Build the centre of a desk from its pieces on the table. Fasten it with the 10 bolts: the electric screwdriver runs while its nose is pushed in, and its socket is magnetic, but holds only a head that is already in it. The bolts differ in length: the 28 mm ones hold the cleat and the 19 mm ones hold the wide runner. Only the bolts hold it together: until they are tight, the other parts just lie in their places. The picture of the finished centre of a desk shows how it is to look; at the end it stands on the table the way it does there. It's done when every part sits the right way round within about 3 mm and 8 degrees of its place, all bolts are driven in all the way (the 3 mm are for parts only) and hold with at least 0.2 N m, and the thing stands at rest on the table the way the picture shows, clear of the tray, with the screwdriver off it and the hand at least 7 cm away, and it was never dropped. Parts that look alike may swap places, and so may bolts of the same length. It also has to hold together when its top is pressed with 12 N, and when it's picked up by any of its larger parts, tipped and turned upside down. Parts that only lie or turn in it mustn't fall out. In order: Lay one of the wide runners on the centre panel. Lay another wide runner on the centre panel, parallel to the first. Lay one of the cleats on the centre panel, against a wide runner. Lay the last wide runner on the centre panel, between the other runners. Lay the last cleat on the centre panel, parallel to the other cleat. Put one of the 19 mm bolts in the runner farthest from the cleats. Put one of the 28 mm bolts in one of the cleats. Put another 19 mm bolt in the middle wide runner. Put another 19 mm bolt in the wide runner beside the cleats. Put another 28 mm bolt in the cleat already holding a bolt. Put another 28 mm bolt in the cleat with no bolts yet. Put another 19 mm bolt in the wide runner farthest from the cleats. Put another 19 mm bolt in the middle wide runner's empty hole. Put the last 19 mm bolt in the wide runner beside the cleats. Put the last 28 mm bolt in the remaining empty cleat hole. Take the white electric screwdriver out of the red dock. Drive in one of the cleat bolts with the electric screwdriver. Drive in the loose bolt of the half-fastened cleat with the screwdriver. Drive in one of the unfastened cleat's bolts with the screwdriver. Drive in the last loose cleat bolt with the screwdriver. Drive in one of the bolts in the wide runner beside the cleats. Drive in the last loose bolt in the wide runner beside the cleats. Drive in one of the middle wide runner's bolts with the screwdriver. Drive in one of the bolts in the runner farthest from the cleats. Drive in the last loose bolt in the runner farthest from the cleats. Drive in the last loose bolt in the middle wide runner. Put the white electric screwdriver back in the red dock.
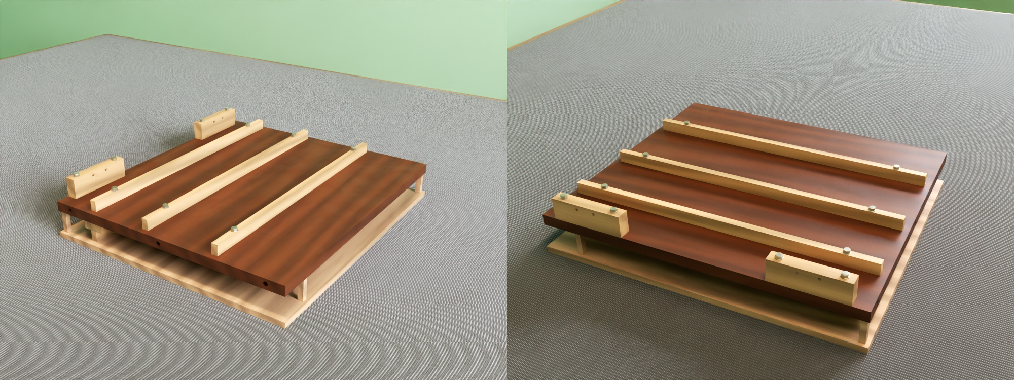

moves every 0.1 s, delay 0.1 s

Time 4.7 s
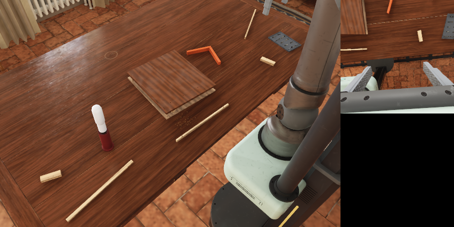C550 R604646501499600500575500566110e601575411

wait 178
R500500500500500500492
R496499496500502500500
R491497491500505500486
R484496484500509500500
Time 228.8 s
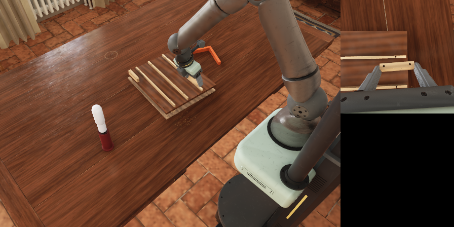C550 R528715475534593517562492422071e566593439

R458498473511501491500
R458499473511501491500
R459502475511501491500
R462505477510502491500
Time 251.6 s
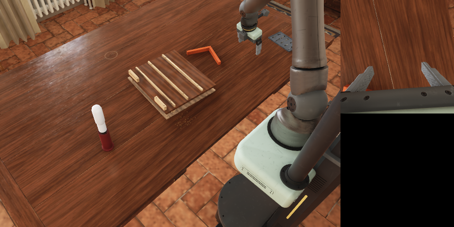C550 R601713531523596517555501417106e601592460

R539502528497500504500
R538500528497500504503
R538499529497500505500
R539500529497501505500
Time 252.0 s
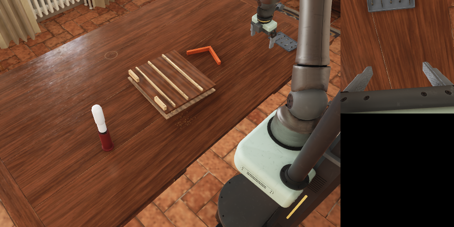C550 R621714545515598511555501417109e618600470

R540501528497501504500e531522516
R540500527497500504500
R541501528498500504500
R539503529498500504500
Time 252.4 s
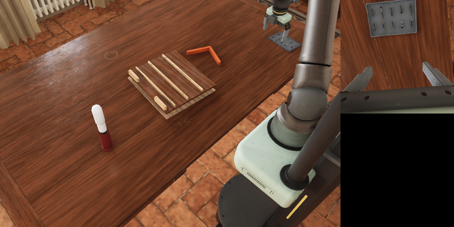C550 R637714556509599507555501416109e628608475

R539504530497500504500
R537506529497501504500
R530508523498501503500
R522508517499500502500
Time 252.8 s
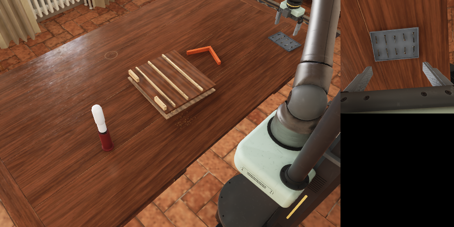C550 R655716569503600502554500416109e638625484

R514507510500500501500
R506506505
R502503502500500500500
R501502501
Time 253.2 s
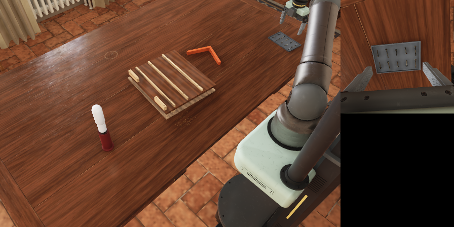C550 R661719574500600501554501416109e642637488

hold
hold
hold
hold
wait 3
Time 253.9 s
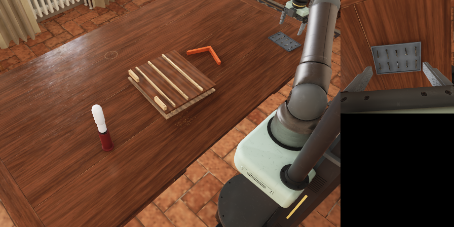C550 R662719574500600501554500416109e642637489

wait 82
R500500500501497499500
R499501500501494499489
R499500499501491498500
R499500499501488496487
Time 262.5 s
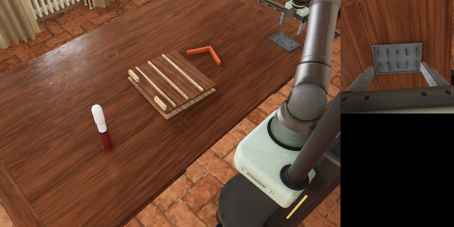C550 R661720574501600502559501419098e642636488

R499499499502485495500
R500500499502484495493e502489495
R501501498501483495500
R500500498501483495495
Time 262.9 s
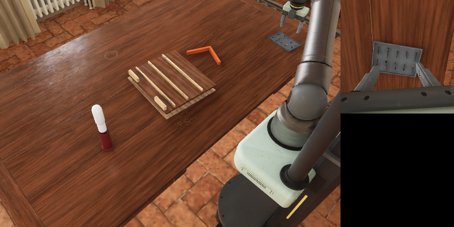C550 R661720573508600505576497435080e641631486

R499500497501483494500
R500500497500483494497
R500500498500483494500
R499500498500483494497
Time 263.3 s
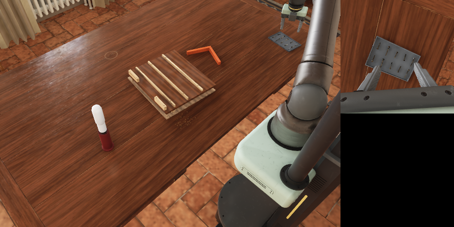C550 R661720572515598509590490458072e640627485

R500499498499484494500
R500500498499484494496
R500500498499483493500
R500499498499483493497
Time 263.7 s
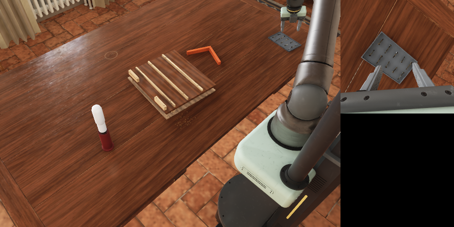C550 R661720571522597513597481482065e639623483

R500499498499484493500
R500500498498484493496
R499499498497484492500
R499499498497484492497
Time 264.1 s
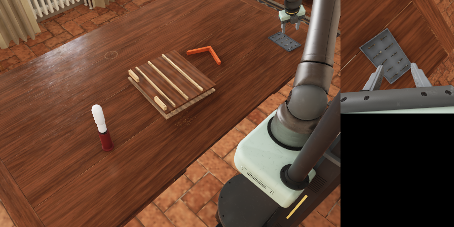C550 R661719570528594517595470508058e637620482

R499499498498484493500
R500500498497485493497
R500500498497485492500e497497498
R499500498497484491496
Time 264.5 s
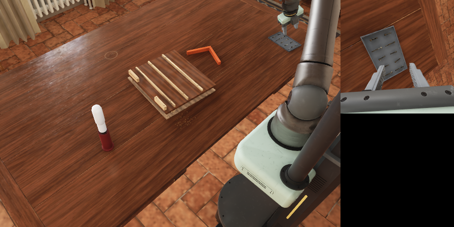C550 R661719569535592520586460532052e635618481

R500499497496485491500
R500500499495485492497
R500500499495485492500
R500499498496485491496
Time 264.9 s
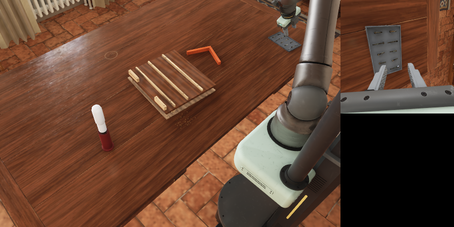C550 R661719569541588524570453554045e633616480

R499499498495485491500
R499499499495486491497
R500500498495486490500
R499500497494486490497
